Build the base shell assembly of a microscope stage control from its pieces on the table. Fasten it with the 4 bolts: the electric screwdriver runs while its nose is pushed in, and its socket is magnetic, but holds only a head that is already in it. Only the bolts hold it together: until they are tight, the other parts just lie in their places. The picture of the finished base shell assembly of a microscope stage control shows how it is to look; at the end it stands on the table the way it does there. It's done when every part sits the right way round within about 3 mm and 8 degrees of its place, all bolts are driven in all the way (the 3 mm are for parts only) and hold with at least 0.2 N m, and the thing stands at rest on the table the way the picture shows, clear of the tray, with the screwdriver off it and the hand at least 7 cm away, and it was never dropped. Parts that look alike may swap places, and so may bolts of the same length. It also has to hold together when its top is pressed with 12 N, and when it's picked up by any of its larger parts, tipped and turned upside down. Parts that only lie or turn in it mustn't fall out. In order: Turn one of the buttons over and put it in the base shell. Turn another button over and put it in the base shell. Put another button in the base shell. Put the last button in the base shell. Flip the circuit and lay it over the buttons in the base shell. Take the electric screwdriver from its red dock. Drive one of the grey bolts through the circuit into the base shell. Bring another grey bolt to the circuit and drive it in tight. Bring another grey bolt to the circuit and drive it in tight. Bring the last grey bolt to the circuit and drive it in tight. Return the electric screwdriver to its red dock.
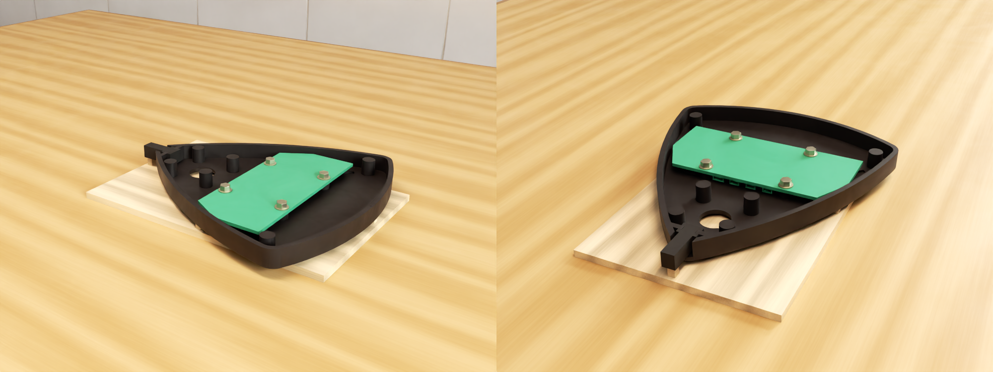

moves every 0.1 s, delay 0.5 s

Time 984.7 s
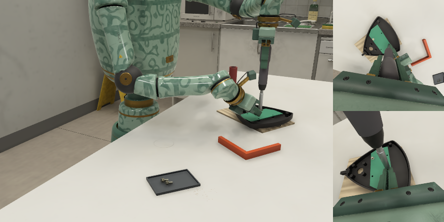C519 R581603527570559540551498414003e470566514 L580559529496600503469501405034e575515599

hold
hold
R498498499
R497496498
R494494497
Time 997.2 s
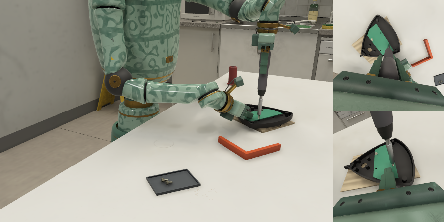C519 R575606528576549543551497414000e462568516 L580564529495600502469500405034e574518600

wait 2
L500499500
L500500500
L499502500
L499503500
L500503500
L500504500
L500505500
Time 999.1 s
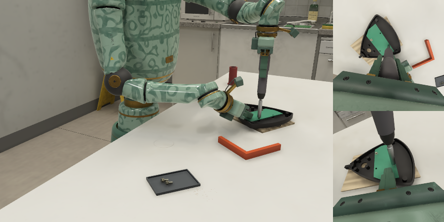C519 R575606528576549543551497414000e462568516 L580567529495600502469500405034e573520600

hold
L499505501
hold
hold
L500505500
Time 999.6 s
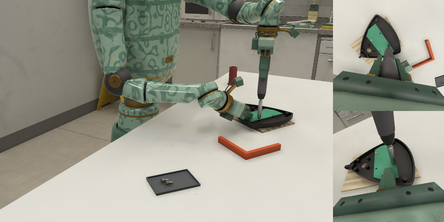C519 R575606528576549543551497414000e462568516 L580567529495600502469500405034e573520600

hold
hold
hold
L500505500
hold
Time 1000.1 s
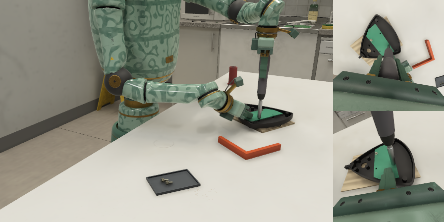C519 R575606528576549543551497414000e462568516 L580567529495600502469500405034e573520600

hold
L499505500
hold
L500505500
hold
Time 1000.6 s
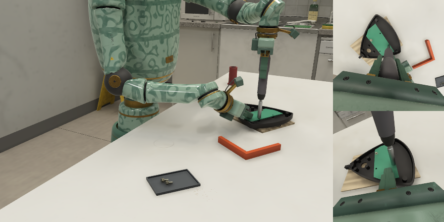C519 R575606528576549543551497414000e462568516 L580567529495600502469500405034e573520600

hold
L499505500
hold
hold
L500505501
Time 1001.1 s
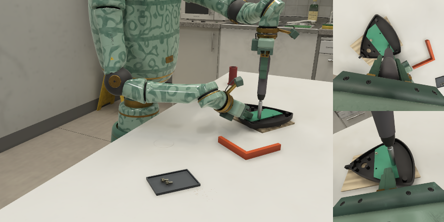C519 R575606528576549543551497414000e462568516 L580567529495600502469500405034e573520600

hold
L500505500
L499505500
hold
hold
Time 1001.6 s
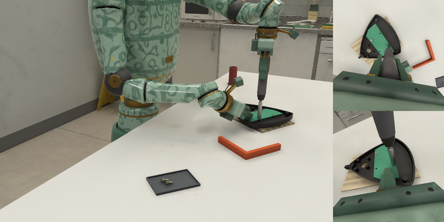C519 R575606528576549543551497414000e462568516 L580568529496600502469500405034e573520600

hold
hold
hold
hold
hold
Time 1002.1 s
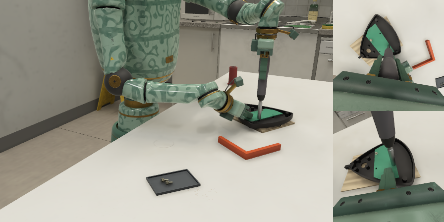C519 R575606528576549543551497414000e462568516 L580568529496600502470500405034e573520600

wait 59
L500501501
L500497501
L500491501
L502484502
R498498500 L508476505
R496493499 L516476510
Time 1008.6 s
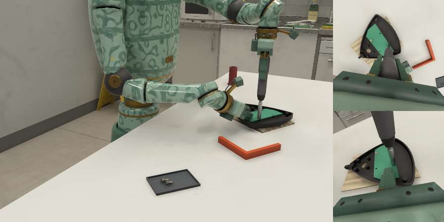C519 R575606528576549543551497414000e462568516 L580567529496600502469500405034e573520600

R495485496498499500500 L525477516e510490511
R492482491494496499514 L530478518
R485485482486491497507 L525483515
R478490472479486495506 L516489509
R473494464473481493500 L507494504
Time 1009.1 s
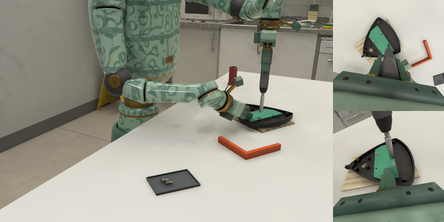C519 R574604528576549543551498414000e461568516 L584559531495600501469500405034e577516602

R471498459469477493503 L502497501
R471499458468475493500e484482468
R471500458469474493504
R470500458470472494500
R469499459471471495503
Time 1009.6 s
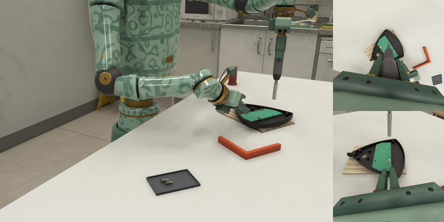C519 R565598515571558541565469431008e454563503 L595552537495600501469500405034e580512606

R470498459472471495500e486480479
R471498459473470496500
R471498459474468497500
R471498459475467497500
R470499459476467498500
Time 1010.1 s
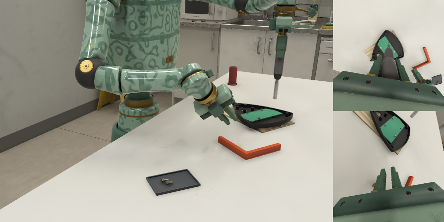C519 R551597494561571536578438491018e446555490 L595552537495600502469500405034e580512606

R469500459477466498505e493486491
R469500458479465499500
R470500458480465500497
R471499458480464501500
R470499457481463501500
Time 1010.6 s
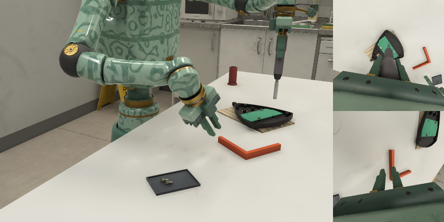C519 R535595470545584528552449568018e438541478 L595552537495600502469500405034e580512606

R470498458483463502500
R471499461485465503500
R476504467488470503500
R482510476491477502500
R490517487494487501500
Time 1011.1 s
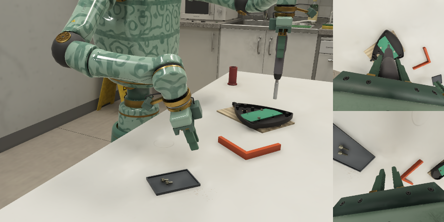C519 R518595448529593520492482598020e437534473 L595552537495600502469500405034e580512606

R496521494497495501500
R499518499
R500511500
hold
R499501500
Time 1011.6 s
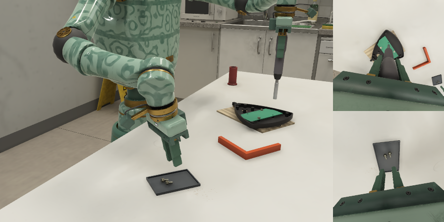C519 R506599433518598513446499584020e439533472 L595552537495600502469500405034e580512606

hold
hold
hold
R500499501
hold
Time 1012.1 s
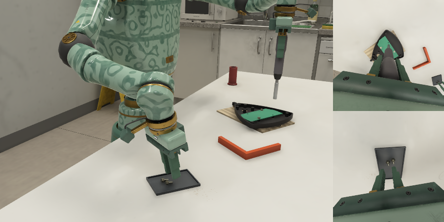C519 R506605433517598512446499584020e442536473 L595552537495600502469500405034e580512606

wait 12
R500502501500501499500
R500505501500502499500
R499506501500503500500
R500505501
R500502501500501500500
hold
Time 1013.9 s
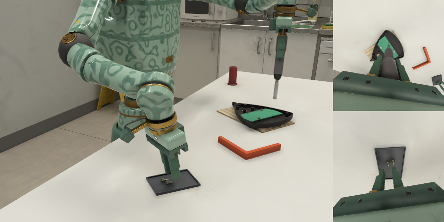C519 R506605433518598512446499584020e441536473 L595552537495600502469500405034e580512606

hold
hold
R499500500500500500489
R499501500
R499502500
R499503500
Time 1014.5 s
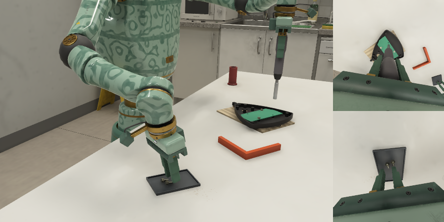C519 R506607433518598512449499586020e442537474 L595552537495600502469500405034e580512606

R499504500
R500504500
R500503500
R499502500
R499502500
R500503500
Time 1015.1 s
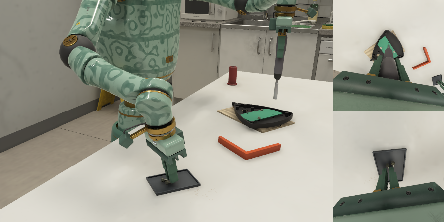C519 R506609433518598512449499586008e442537474 L595552537495600502469500405034e580512606

R500499500
hold
hold
hold
hold
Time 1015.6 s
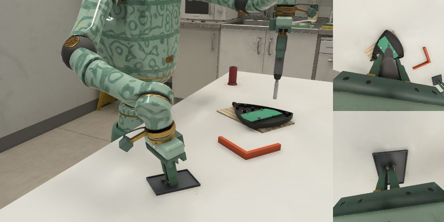C519 R506610433518598512449499586008e443538475 L595552537495600502469500405034e580512606

hold
hold
R500500501500500500492
hold
hold
hold
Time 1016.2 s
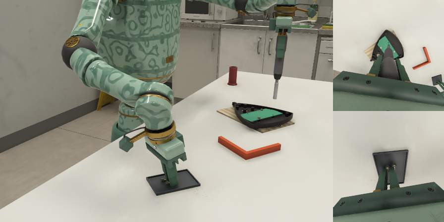C519 R506610433518598512449499586008e443538475 L595552537495600502469500405034e580512606

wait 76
R500495501
R500490501 L499499501
R502483503501503500500 L498499501
R505477508502507499500 L498499501
R514480518506514498500
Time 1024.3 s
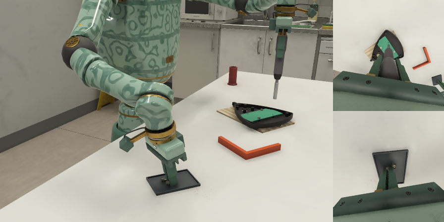C519 R506610433518598512449499586004e443538475 L595552537495600502469500405034e580512606

R523487528510523497500
R530493536513529497500
R532497541515532497500
R534498543517534497500
R536497542518534498500
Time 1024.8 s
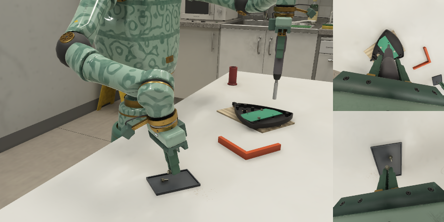C519 R509602436521597513459496591004e439535473 L595552537495600502469500405034e580512606

R537496543519533498500
R536495543520533499500e509516511
R536496543521532500500
R536496543522531501500
R536496543524531501500
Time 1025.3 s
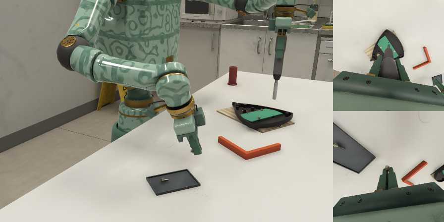C519 R528599457536591523517470594004e441539476 L595552537495600502469500405034e580512606

R536497542524530501500
R535497542525528502500e518520521
R535497542526527503500
R535499541527527504500
R535500540528526505500
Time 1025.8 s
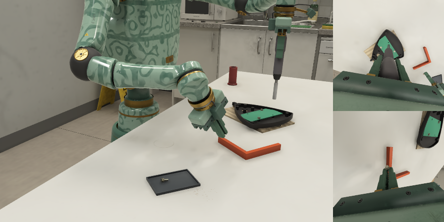C519 R546598476550581530560442556004e446546481 L595552537495600502469500405034e580512606

R534501542529525505500
R533502543529523505500
R533502543530522506500e523516536
R534501542531521506500
R533501540530519506500
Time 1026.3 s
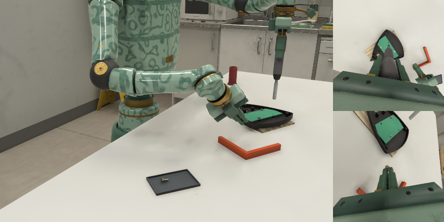C519 R567598501564566539576438479004e459558494 L595552537495600502469500405034e580512606

R532502539528517506500
R529505533521513505500
R525507524513508503500
R518506515506504502500
R511505508502502501500
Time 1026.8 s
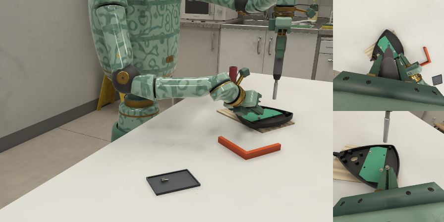C519 R585599525575550544561476425004e472565513 L595552537495600502469500405034e580512606

R505503503
hold
hold
hold
hold
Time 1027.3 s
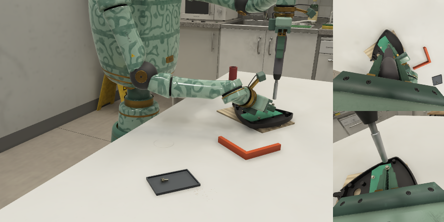C519 R597602537578544545551498414004e482565522 L595552537495600502469500405034e580512606

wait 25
L499500500
L500502501
L500504501
L501507502
L501508501
L501505501
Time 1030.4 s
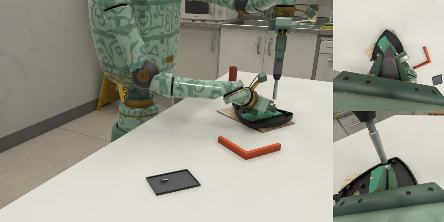C519 R597603537578544545550498414004e483564523 L595552537495600502469500405034e580512606

L499502500
hold
hold
hold
hold
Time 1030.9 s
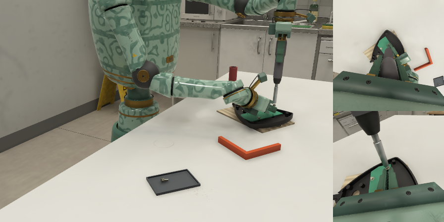C519 R597603537578544545550498414004e483564523 L595556538495600502469500405034e580514607

hold
L500500500
L500501500
L500501500
L500501501500502500500
L500500501500512500500
L500500501500521500500
L499500501500524500500
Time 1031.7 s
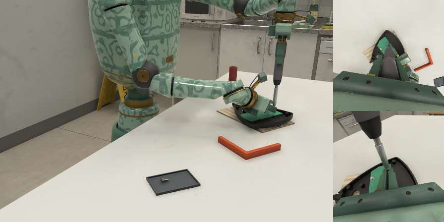C519 R597603537578544545550498414004e483564523 L595557538495600502469500405034e580515607

L500500501500525499500
L500499500500525500500
L500500500500525500500
L500500501500525500500
L499500501500525500500
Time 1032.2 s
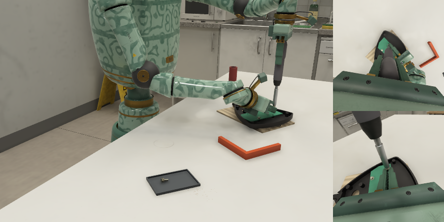C519 R597603537578544544551498414004e483564523 L596558538495600503445500416034e579516607

L499499501500525500500
L499498500500525500500
L499498500500525500500e496505496
L499499500501523500500
R499500500 L499499501501513500500
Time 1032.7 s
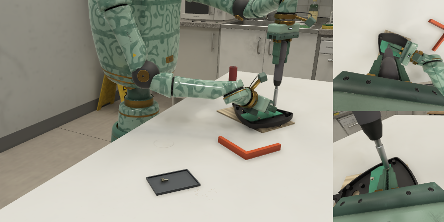C519 R598602537578544545551498414004e483564523 L597558539497600504413500451034e578517606

L500499501
L500499501
hold
L499499501
hold
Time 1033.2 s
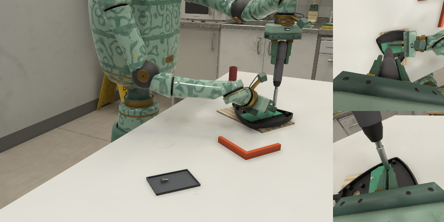C519 R597603537578544545551498414004e483564523 L597558539499600505401500489034e577519605

hold
hold
hold
hold
hold
hold
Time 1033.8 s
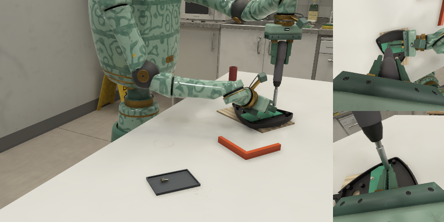C519 R597603537578544545551498414004e483564523 L597558539499600505401500489034e577520605

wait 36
R500499500500500500514
R500499500500500500509
hold
hold
hold
R497499499
R495498498
R493496497
R491495496
R491495496499500501500
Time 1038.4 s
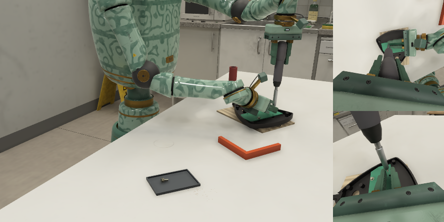C519 R598603537578544545551498414013e483564523 L597558539499600505401500489034e577519605

R491498496499500502487
R491503498498500503500
R492508498498500504500
R495510500498500503500 L500500500
R498512501 L500503499
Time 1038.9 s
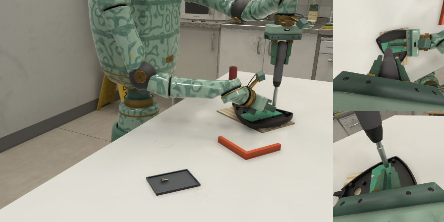C519 R594601535578544544550498414013e479565521 L597558539499600505401500489034e577519605

R500509501 L499506499
R501505500 L499507500
L499506500
L500504500
hold
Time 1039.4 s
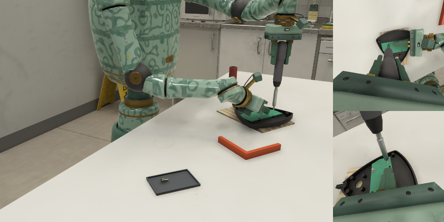C519 R591605534575550543551497414000e478566521 L597559539499600505401500489034e577520605

L500499500
hold
hold
hold
hold
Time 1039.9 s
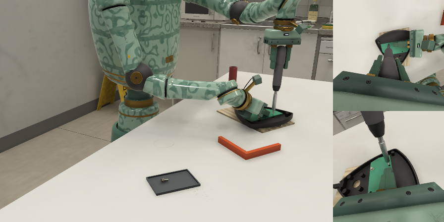C519 R591606534576549543550497414000e478566521 L597562538499600505401500489034e576521605

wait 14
L500499499
L499500498
L499501498
L500501500
L500501500
L500501500
hold
hold
hold
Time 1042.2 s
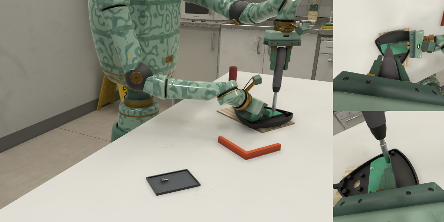C519 R591606534576549543550497414000e478566521 L597563538499600505401500489034e575522604

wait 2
L500500500
L500501500
L500503500
L500504500
L500504500
L499503500
L499505500
